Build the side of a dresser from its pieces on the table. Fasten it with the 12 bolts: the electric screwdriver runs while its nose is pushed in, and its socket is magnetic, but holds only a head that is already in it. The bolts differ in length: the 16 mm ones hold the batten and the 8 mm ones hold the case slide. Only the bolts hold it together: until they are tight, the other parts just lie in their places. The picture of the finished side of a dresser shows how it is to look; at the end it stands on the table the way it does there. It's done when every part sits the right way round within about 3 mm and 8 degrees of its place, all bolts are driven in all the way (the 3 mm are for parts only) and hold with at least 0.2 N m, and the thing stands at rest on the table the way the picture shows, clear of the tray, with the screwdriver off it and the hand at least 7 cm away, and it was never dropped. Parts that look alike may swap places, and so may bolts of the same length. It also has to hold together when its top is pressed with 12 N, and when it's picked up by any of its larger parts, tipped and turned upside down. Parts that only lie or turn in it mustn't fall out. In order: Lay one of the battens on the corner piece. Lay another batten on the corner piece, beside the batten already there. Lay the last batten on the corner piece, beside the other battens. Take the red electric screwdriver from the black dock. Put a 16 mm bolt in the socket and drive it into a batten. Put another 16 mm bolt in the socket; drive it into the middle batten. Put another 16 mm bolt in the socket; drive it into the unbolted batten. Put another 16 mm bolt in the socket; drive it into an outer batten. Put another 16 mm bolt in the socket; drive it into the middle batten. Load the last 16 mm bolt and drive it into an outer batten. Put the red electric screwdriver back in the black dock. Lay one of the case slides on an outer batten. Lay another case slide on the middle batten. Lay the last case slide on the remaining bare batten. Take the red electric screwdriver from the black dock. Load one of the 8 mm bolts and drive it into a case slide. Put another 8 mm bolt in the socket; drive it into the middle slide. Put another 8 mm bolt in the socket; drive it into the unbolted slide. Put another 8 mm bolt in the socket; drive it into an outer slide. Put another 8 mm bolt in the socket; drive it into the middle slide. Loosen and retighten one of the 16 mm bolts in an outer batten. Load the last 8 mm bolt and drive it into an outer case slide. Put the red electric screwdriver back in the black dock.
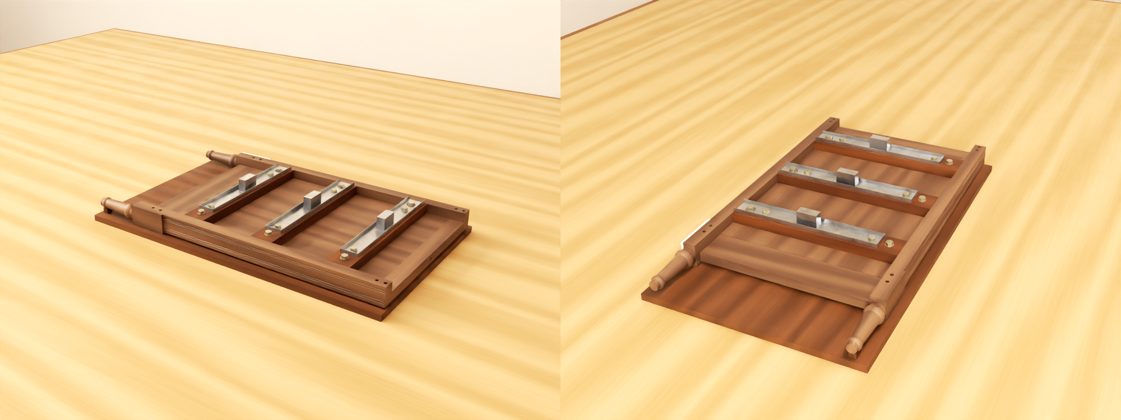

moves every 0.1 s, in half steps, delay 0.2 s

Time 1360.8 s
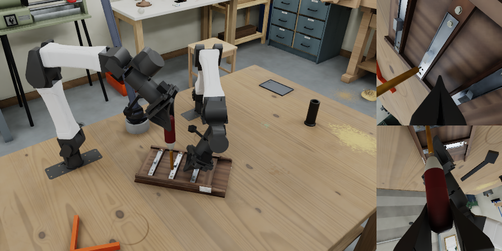C535 R482641450570570484522500597035 L490688452448581473583555508000

hold
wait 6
R517486494
R520486486
R520488483
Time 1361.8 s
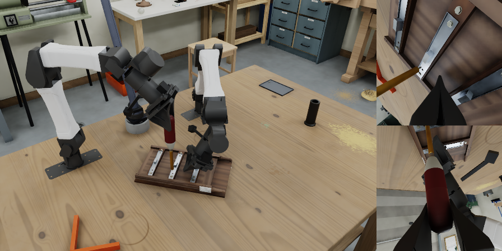C535 R482641450570570484522500597035 L490688452448581473583555508000

R518488484
R517488491
hold
R515488496
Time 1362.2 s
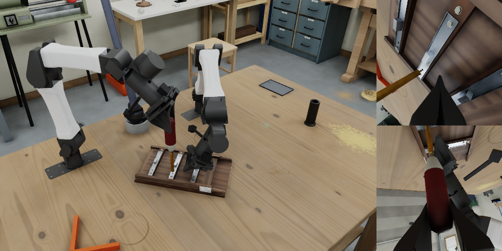C535 R483642448570570484522500597035 L490688452448581473583555508000

R517490497
R517490497
hold
hold
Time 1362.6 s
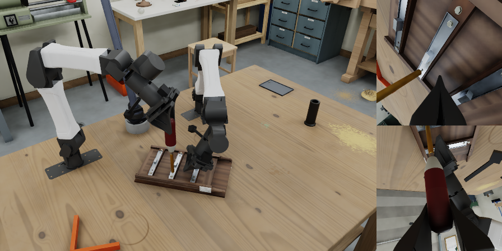C535 R483643448569570484522500597035 L490688452448581473583555508000

hold
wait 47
R515486496
R514488497
hold
